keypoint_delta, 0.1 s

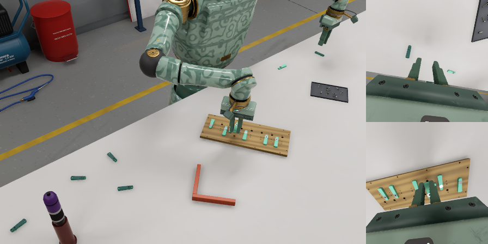R 188 891 922, 0 100 1, -95 0 30, 13. L 630 848 1440, -15 98 -11, -66 -18 -73, 30. Base. Camera 1704, 0 68 73, 100 -1 0

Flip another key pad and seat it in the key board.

R500510502496501499504501497 L509518517524512523532498517 B500500500
